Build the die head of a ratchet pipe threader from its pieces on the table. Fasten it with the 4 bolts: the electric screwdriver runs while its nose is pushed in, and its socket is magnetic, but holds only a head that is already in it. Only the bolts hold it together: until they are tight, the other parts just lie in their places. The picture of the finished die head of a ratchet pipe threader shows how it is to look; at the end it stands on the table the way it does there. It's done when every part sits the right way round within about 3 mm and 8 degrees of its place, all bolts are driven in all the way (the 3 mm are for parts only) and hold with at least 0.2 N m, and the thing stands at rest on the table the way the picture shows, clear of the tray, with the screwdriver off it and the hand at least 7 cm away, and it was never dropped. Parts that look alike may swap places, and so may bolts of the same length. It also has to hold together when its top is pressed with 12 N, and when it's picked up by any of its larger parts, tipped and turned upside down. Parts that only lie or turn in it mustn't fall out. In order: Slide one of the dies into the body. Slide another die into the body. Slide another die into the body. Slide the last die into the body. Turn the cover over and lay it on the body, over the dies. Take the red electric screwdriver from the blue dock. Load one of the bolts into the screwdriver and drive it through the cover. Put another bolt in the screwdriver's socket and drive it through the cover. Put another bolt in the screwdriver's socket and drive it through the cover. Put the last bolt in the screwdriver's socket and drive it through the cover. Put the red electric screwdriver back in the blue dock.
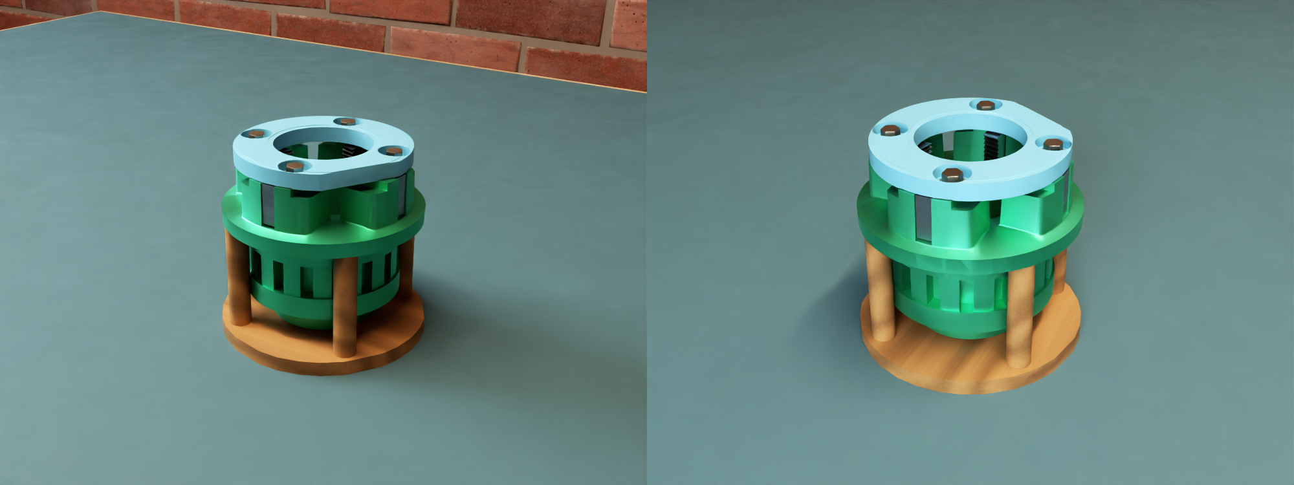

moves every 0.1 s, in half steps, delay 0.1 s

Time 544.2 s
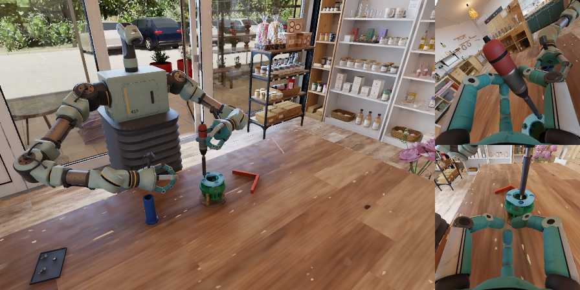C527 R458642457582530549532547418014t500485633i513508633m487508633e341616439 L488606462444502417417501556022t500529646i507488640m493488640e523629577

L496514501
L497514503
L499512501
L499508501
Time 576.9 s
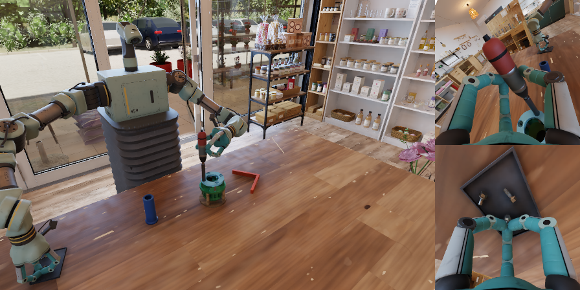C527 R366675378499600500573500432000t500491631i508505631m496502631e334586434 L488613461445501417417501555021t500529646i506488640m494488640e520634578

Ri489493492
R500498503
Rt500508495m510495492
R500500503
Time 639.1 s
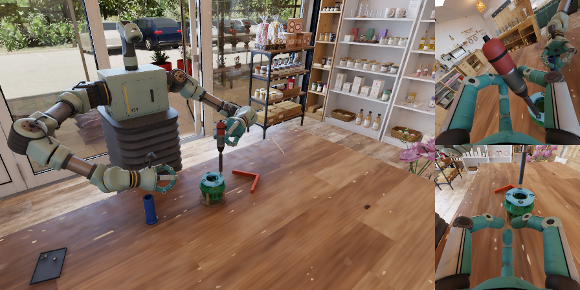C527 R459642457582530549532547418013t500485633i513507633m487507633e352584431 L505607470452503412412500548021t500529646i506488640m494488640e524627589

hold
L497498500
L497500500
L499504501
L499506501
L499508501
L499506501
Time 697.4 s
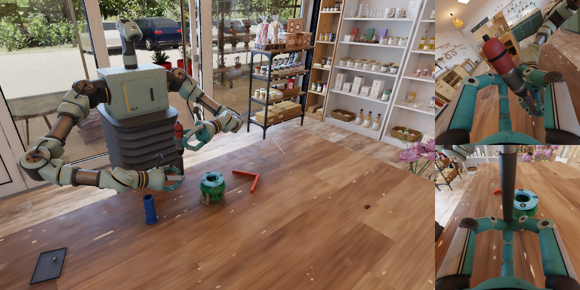C527 R465645461582530549532548418000t500492633i507506633m495504632e347614439 L467605460431502428428499569022t500529646i506487640m495487640e519629567

L497490503
L497488503
Rm511493490 L497490503
hold
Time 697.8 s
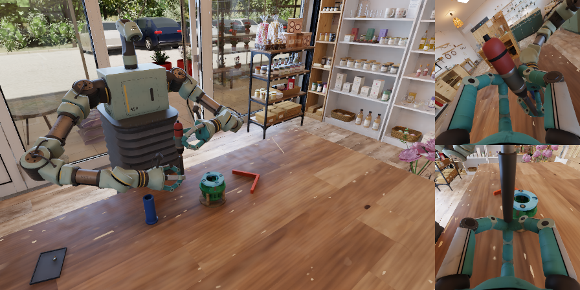C527 R465645461582530549532548418000t500492633i507505633m495504632e348614438 L467604460431503428428499569022t500529646i506487640m495487640e519629567

L499492501
hold
hold
Rm510494491
hold
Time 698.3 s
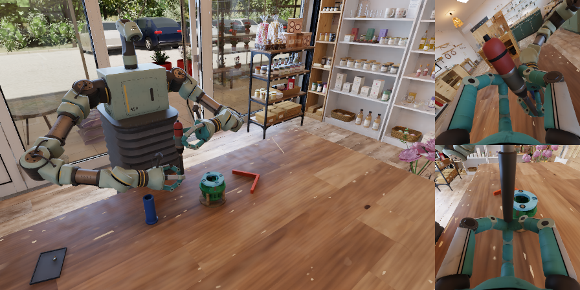C527 R465644461582530549532548418000t500492633i507505633m495503632e347613438 L467603460431503428428499569022t500529646i506487640m495487640e520628567

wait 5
Ri485490485
hold
hold
hold
Rt500503499i492495493m505497496
Rt500501500i499500500m501500500
Rt500498500i501501500m499501500
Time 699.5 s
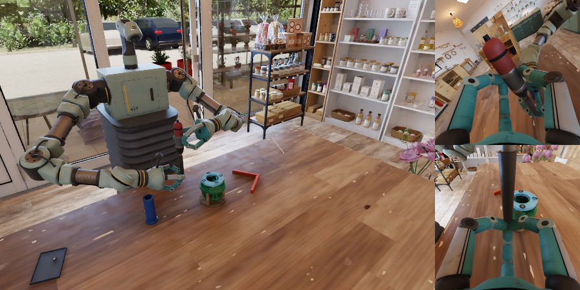C527 R465644461582530549532548418000t500492633i507505633m495503632e347613438 L467603460431503428428499569022t500529646i506487640m495487640e520628567

Rt500497500i502501500m497501500
Ri502501499
Rm498501500
Ri501500500m498501501
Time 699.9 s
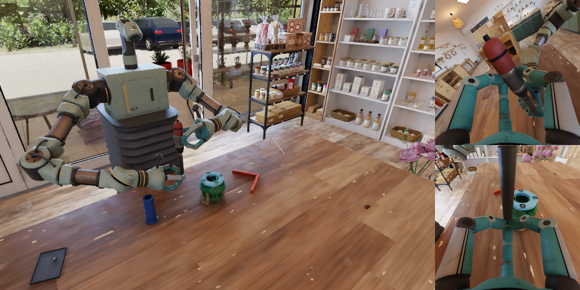C527 R465645461582530549532548418004t500489633i509506633m493504632e347613438 L467603460431503428428499569022t500529646i506487640m495487640e520628566

Rm498501500
Rt500497499i503501500m496502500
Rm496502500
hold
Rt500499500
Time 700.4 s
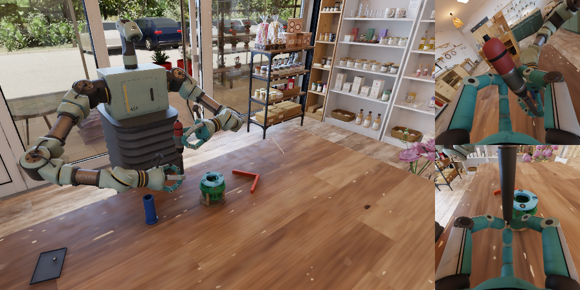C527 R465645461582530549532548418011t500486632i512507633m488507632e347614438 L467603460431503428428499569022t500529646i506487640m495487640e520628566

Rt500499500i501500500
L500494503
L500490503
L500482503
L500474503
R496496499 L501466504
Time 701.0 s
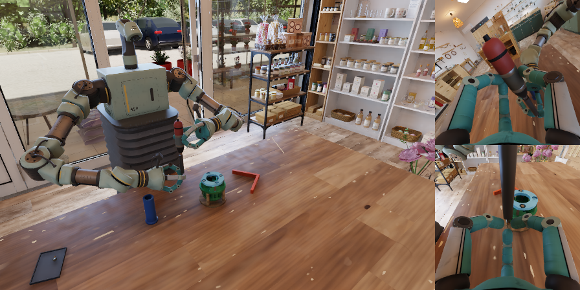C527 R465645461582530549532548418013t500485632i513507633m488507632e347614438 L467602460431503428428499569022t500529646i506487640m495487640e520628566

R490494496 L507466507
R481492490 L516474513500496500500
R477488489 L526486519500494500500
R474488486 L539498526500492500500
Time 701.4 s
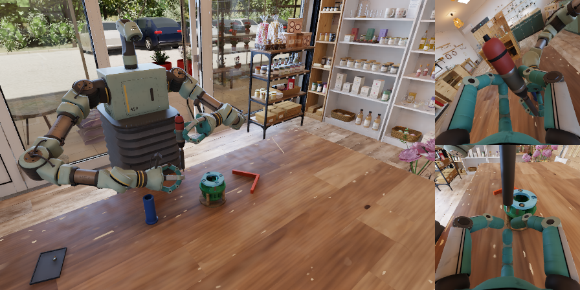C527 R463644460582530549531548418013t500485632i513507633m488507632e346613438 L469597461431503427427499569022t500529646i506487640m495487640e522625566

R477488489 L548506530500490500500
R482492493 L553514535499488501500
R489494497 L554514536499488501500
L556516537500488500500
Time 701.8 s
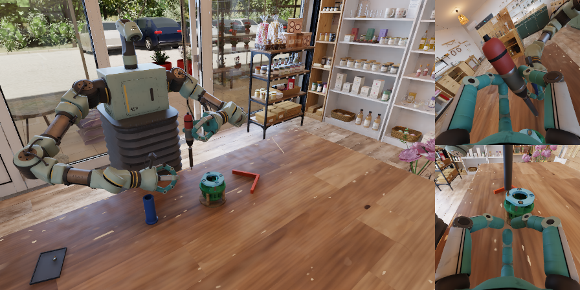C527 R459643457582530549531548418013t500485632i513507633m488507632e342612439 L477598466436503423423499564022t500529646i506487640m495487640e523625575

L554516536500490500500
L551518533500490500500
L541518526500492500500
L531516519500494500500
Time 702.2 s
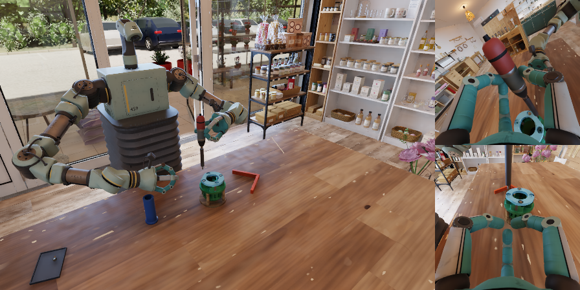C527 R459643457582530549531548418013t500485632i513507633m488507632e342612439 L487602472442502419419499558022t500529646i506487640m495487640e524626585

L517514511500496500500
L506510506
L500506503
hold
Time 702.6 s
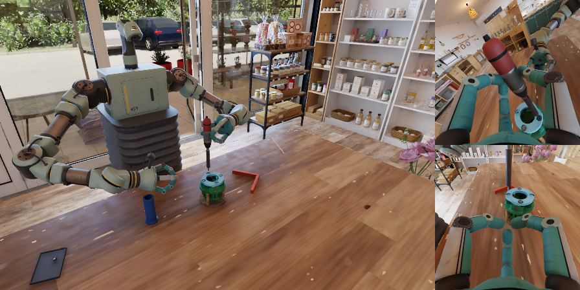C527 R459643457582530549531548418013t500485632i513507633m488507632e342612439 L492605474444502417417499556022t500529646i506487640m495487640e523627589

R499496501 L499498501
hold
hold
hold
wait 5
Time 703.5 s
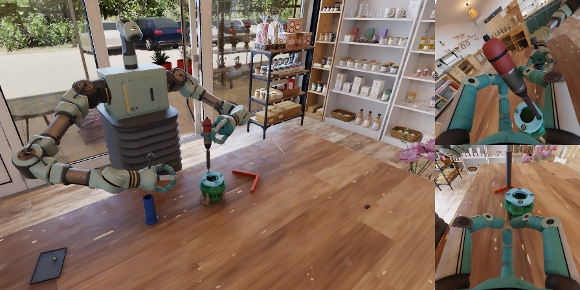C527 R459642457582530549532548418013t500485632i513507633m488507632e342612439 L492606474444503417417499556022t500529646i506487640m495487640e523627590

hold
hold
hold
hold
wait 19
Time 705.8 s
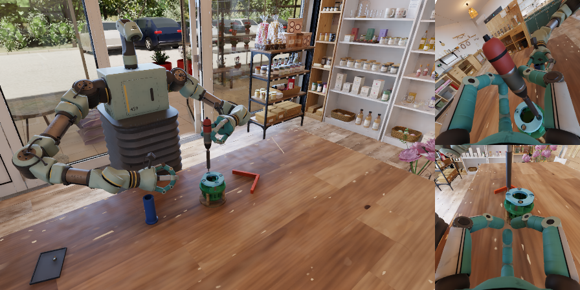C527 R459642457582530549532548418013t500485632i513507633m488507632e342612439 L492606474444503417417499556022t500529646i506487640m495487640e523627590

hold
hold
hold
hold
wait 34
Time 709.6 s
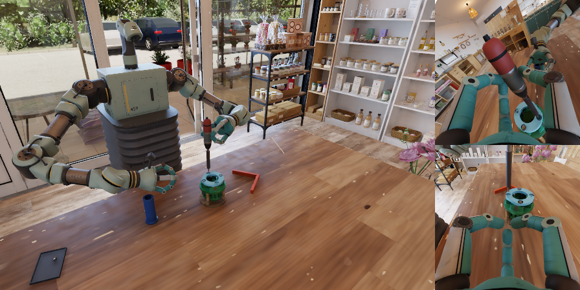C527 R459642457582530549532548418013t500485632i513507633m488507632e342612439 L492606474444503417417499556022t500529646i506487640m495487640e523627590

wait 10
L497498503
L497500503
L497504503
L497508503
L497512503
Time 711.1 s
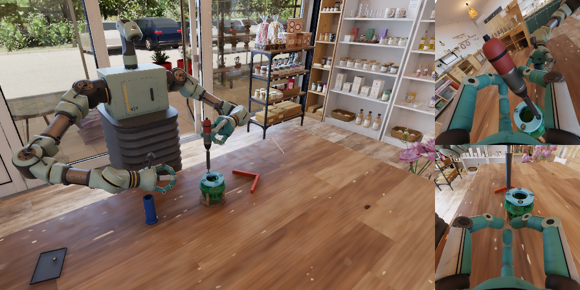C527 R459642457582530549532548418013t500485632i513507633m488507632e342612439 L492607474444503417417499556022t500529646i506487640m495487640e522627590

L496514501
L497512503
L499508501
hold
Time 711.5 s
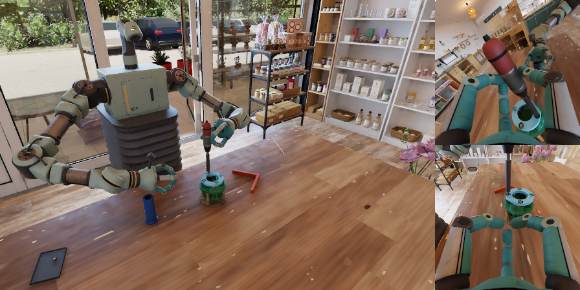C527 R459642457582530549531548418013t500485632i513507633m488507632e342612439 L492610474444502417417499556022t500529646i506487640m495487640e521629590

L499502501
hold
hold
hold
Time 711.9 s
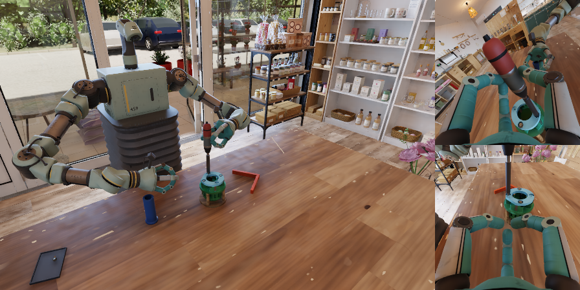C527 R459643457582530549531548418013t500485632i513507633m488507632e342612439 L492610474444503417417499556022t500529646i506487640m495487640e521630591

L497494503
hold
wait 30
R491496497501500504500
R483494492503502508500 L499498501
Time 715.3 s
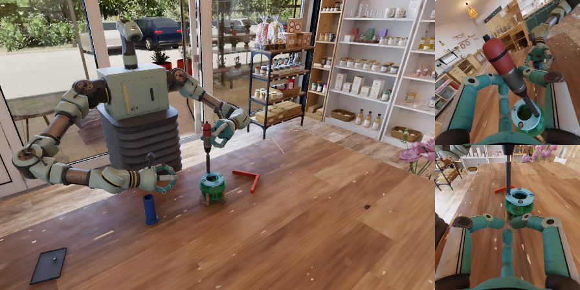C527 R459642457582530549531548418013t500485632i513507633m488507632e342612439 L492610474444503417417499556022t500529646i506487640m495487640e521629591

R464492476507506518500 L499500501
R447490465510510530500 L497502503
R427486451515514539500 L497504503
R414484445516518546500 L497504503
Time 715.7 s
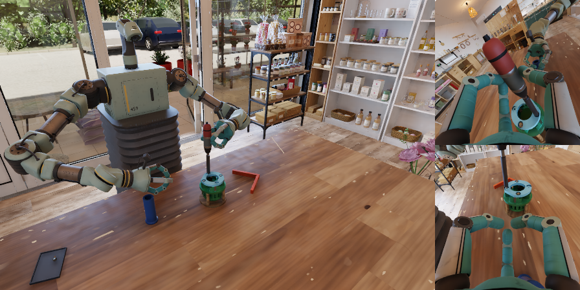C527 R452642452579539547521555419013t500485632i513507633m488507632e338606437 L492611474444503417417499556022t500529646i506487640m495487640e521630591

R409484436518522551500e455416492 L499504501
R407484432516524552500 L499502501
R406490431515526551500 L500502500
R406496431513528549500 L500504500
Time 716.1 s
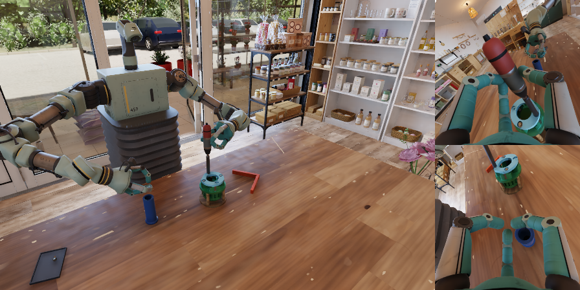C527 R435640440570557542491566425013t500485632i513507633m487507632e329592436 L492612474444502417417499556022t500529646i506487640m495487640e521631591

R407504435512532551500
R407508438511534549500 L499504501
R409512439509534548500e483460506 L499504501
R411516436508536547500 L500506503
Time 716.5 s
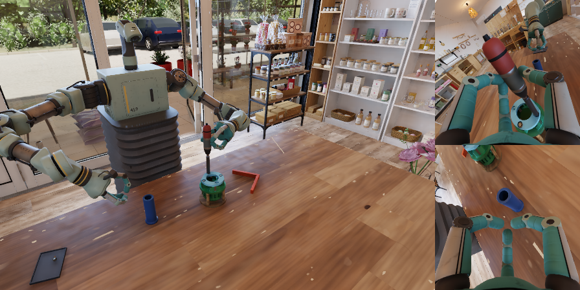C527 R417642427558575534456563436013t500485632i513507633m487507632e322583438 L492612474444502417417499556022t500529646i506487640m495487640e520631590

R414516436506538545500
R413520437503540545500
R411518436501540542500
R411522436499540541500 L499506501
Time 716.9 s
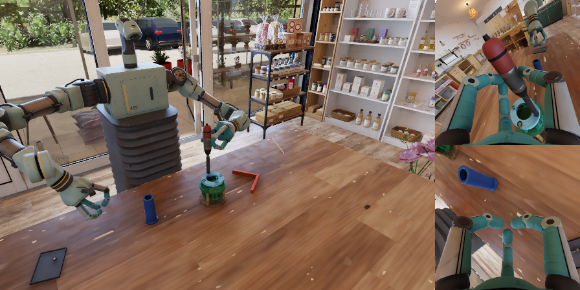C527 R401645415542588524426548453013t500485632i513507633m487507632e319577439 L492612474444502417417499556022t500529646i506487640m495487640e520631591

R413526437496540538500
R419530440495540537500
R419532443493540535500
R419534446492542534500 L500508503
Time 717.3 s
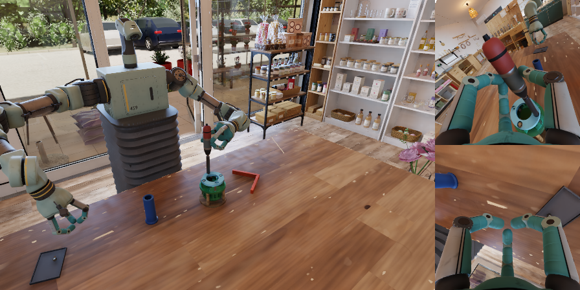C527 R384651402525596514407528474013t500485632i513507633m487507632e318576439 L492612474444502417417499556022t500529646i506487640m495487640e520631591

R424534451490538530500
R437536458492532526500e514502494
R456536471493522518500 L497506503
R473534482494514511500
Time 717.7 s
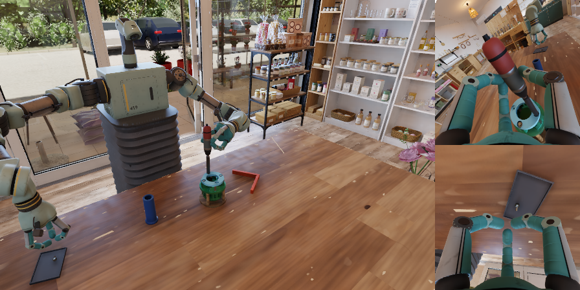C527 R371658393509599506401510496013t500485632i513507633m487507632e319576439 L492613474444502417417499556022t500529646i506487640m495487640e519631591

R486530492497508506500
R496518499
R499508501 L499506504
L499508504
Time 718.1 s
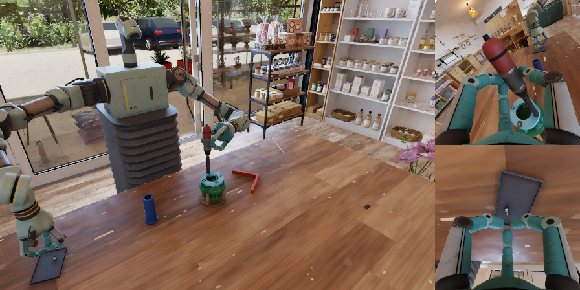C527 R368663391506600504400506501013t500485632i513507633m487507632e321578438 L492613474444502417417499556022t500529646i506487640m495487640e519631591

hold
L499508501
hold
L499508501
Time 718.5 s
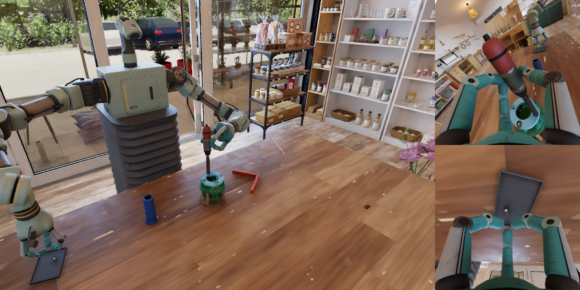C527 R368664391506600504400506500013t500485632i513507633m487507632e321578438 L492613474444502417417499556022t500529646i506487640m495487640e519631591

L500508503e506508497
Re506500497
hold
hold
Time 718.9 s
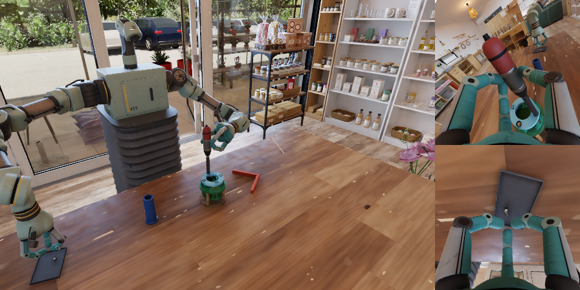C527 R368664391506600504400506500013t500485632i513507633m487507632e321579438 L491614474444502417417499556022t500529646i507487640m496487640e519632591

L500508503
hold
hold
hold
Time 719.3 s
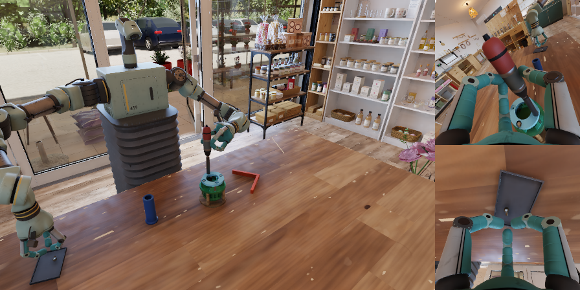C527 R368664391506600504400506500013t500485632i513507633m487507632e321578438 L492614474444502417417499556022t500529646i507487640m495487640e519631591

hold
hold
hold
hold
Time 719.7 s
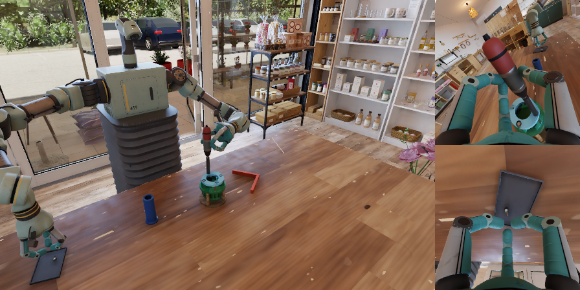C527 R368664391506600504400506500013t500485632i513507633m487507632e321578438 L492614474444502417417499556022t500529646i507487640m495487640e519631591

hold
hold
hold
hold
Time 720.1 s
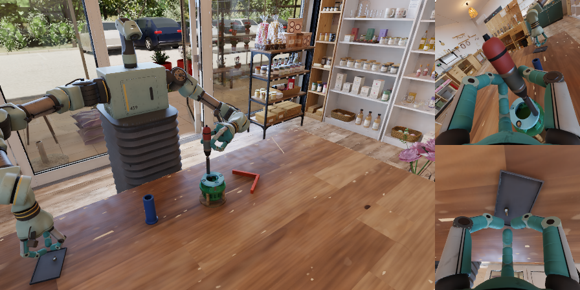C527 R368664391506600504400506500013t500485632i513507633m487507632e321578438 L492614474444502417417499556022t500529646i506488640m496488639e519631591

hold
hold
L500504503
hold
R501498501 L500506503
